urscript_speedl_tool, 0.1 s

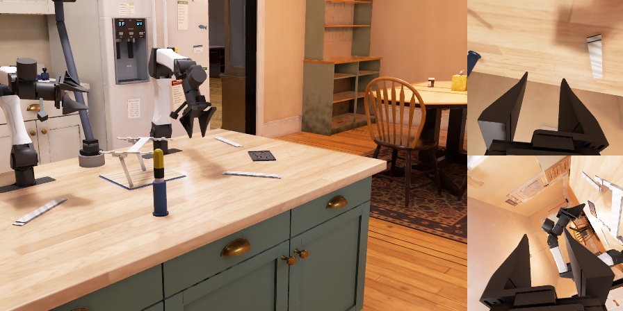R -457 227 1561, 97 9 22, -15 95 29, 55. L -135 389 1802, 27 85 -46, 80 7 60, 52. Camera 548, 0 25 97, 100 0 0

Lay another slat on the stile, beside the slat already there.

speedl(in_tool([0.000, 0.000, 0.000, 0.00, 0.00, 0.00]), a=5) # right
rq_move(68) # right
speedl(in_tool([-0.041, 0.166, 0.135, -0.37, 0.07, -0.59]), a=5) # left
rq_move(79) # left
